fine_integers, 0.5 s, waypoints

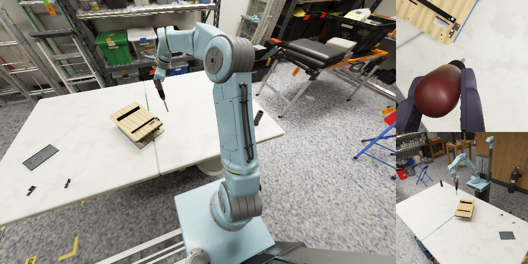R 650 138 346, 17 38 -91, 95 -31 5, 34. Base. Camera 11 159 704, 59 -21 -78, -34 -94 0
65024,13817,34588,-23194,-17090,-5496,3435,0,0,0

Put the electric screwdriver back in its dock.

59333,-1986,34768,-18122,-23015,-3019,2572,-1,4,1
